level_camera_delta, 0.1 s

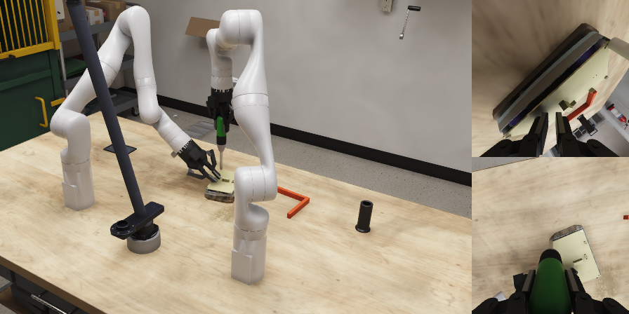R -35 699 1648, 0 100 3, 74 2 -67, 36. L -60 854 1552, 71 67 -22, 66 -52 54, 13. Camera 917, 1 45 89, 100 -2 0

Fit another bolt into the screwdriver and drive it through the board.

R500506499499500500490 L501504502500499500499
